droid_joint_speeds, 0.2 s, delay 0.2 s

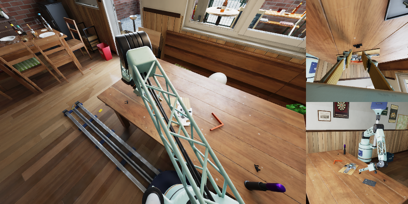R joints -61 69 77 -34 83 -12, 543 532 818, 19 -81 -56, 98 12 15, 42. Torso joints 155. Base. Head 34 53. Camera 41 252 1576, 50 34 -80, 56 -83 0

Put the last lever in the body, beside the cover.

[0.32, -0.28, 0.24, 0.63, -0.53, 0.39, 0.76, 0.000, 0.000, 0.000, 0.00, 0.00, 0.00]
